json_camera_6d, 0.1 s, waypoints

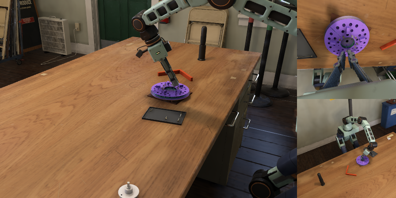R 109 -77 1197, 47 80 37, 3 -44 90, 11. Base. Camera 509, 1 -91 -42
{"arm": {"position": [0.109, -0.077, 1.197], "rotation": [-0.882, 0.413, 0.225, 0.026, -0.436, 0.900], "gripper": 0.011}, "base": [0.000, 0.000, 0.000]}

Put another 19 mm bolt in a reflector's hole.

{"arm": {"position": [0.108, -0.088, 1.185], "rotation": [-0.899, 0.425, 0.106, -0.088, -0.413, 0.907], "gripper": 0.011}, "base": [0.000, 0.000, 0.000]}
